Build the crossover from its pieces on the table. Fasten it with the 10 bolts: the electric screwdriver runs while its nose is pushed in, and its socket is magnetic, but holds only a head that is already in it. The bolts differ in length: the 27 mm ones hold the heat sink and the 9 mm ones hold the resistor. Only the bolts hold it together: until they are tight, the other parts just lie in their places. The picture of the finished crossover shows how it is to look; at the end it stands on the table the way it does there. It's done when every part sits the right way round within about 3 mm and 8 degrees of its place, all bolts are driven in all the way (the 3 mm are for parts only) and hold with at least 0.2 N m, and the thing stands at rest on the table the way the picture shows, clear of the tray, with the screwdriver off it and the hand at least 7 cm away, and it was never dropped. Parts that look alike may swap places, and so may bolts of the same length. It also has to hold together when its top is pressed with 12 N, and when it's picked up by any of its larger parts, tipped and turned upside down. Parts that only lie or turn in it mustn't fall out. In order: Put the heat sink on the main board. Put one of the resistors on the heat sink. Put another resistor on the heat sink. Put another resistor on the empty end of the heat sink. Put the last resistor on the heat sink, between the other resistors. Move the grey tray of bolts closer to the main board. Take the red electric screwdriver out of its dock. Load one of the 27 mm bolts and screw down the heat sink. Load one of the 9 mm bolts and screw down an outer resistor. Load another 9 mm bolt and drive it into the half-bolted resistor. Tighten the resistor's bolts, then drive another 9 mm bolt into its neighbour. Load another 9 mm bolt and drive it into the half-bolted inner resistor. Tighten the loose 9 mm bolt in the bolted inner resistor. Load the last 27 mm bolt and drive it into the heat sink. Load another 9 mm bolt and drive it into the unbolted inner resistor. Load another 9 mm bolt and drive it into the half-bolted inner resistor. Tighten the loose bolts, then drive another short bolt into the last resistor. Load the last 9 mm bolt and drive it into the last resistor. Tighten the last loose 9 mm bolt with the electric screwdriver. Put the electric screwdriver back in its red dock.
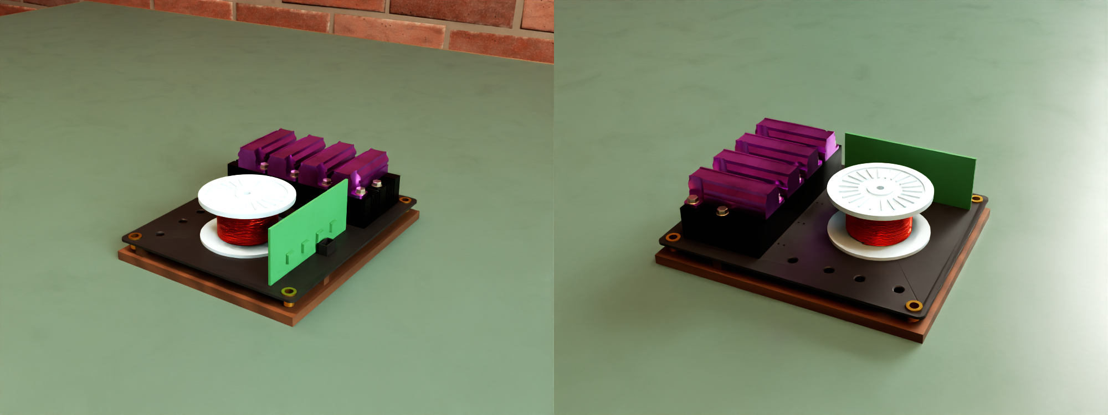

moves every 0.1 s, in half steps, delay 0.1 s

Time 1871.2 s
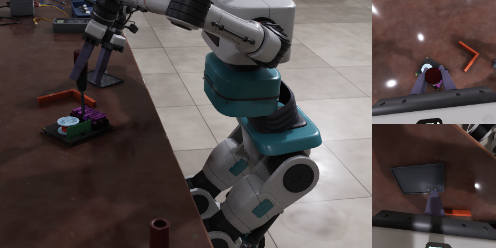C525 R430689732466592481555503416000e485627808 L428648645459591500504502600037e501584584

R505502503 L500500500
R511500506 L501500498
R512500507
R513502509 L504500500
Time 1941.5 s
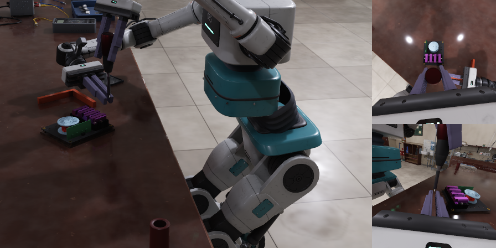C525 R448675668560530426422498437010e466655767 L445642666480591465415502553037e495570623

hold
hold
hold
hold
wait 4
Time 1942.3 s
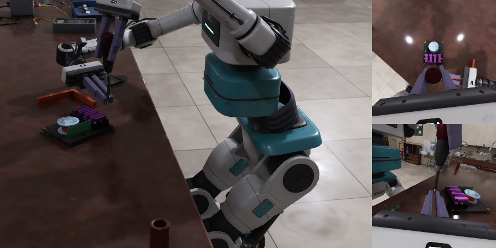C525 R448675668560530426422498437010e466655767 L445642666480591465415502553037e495570623

hold
hold
hold
hold
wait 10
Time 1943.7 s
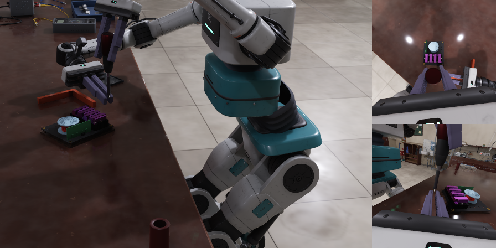C525 R448675668560530426422498437010e466655767 L445642666480591465415502553037e495570623

hold
hold
hold
hold
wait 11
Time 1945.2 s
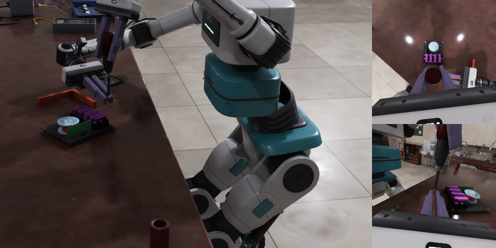C525 R448675668560530426422498437010e466655767 L445642666480591465415502553037e495570623

hold
hold
hold
hold
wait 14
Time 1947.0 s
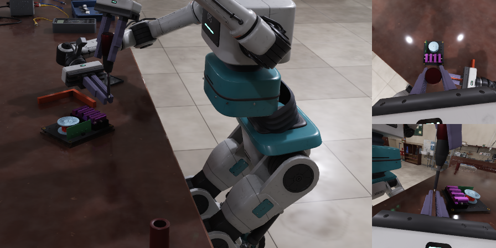C525 R448675668560530426422498437010e466655767 L445642666480591465415502553037e495570623

hold
hold
hold
hold
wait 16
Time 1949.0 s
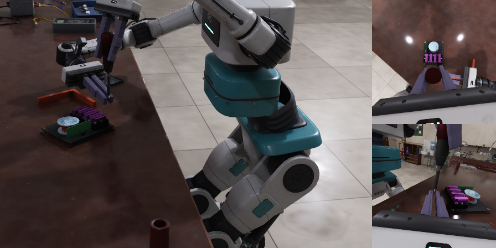C525 R448675668560530426422498437010e466655767 L445642666480591465415502553037e495570623

hold
hold
hold
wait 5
R496498507 L500492500
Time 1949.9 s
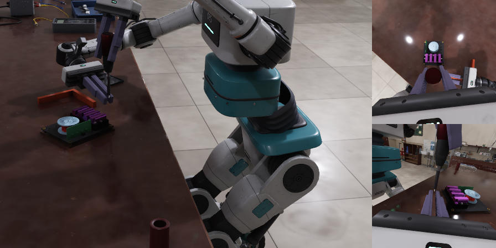C525 R448675668560530426422498437010e466655767 L445642666480591465415502553037e495570623

R490496515 L500482500
R480492528501500507500 L493470496503512499500
R472488542501500519500 L482464490504528497500
R466486561504498539500 L469470478505546496500e510496448
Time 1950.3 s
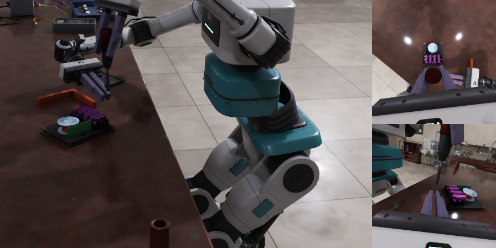C525 R445674673558533426422495437010e465654769 L444638665478592467419502559037e496570622

R465486581506494560500 L456480469503562495500
R468486587509490576500 L451492461504568497500
R472490588511486579490 L449502460503570499500
R476492585517480578500 L447512459501570503500
